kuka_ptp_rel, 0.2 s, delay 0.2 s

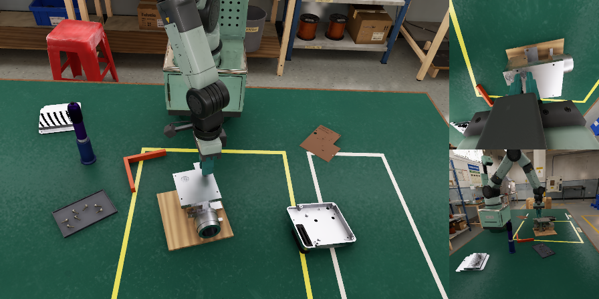R joints 18 41 30 119 -42 30 -63, 410 11 142, 0 0 -100, 96 27 0, 12. Camera 1090 14 869, -72 4 -70, 1 100 5

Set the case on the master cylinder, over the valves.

PTP_REL {A1 0.09, A2 -0.12, A3 0.12, A4 0.01, A5 0.11, A6 0.12, A7 -0.10}
GRIP(15.2)
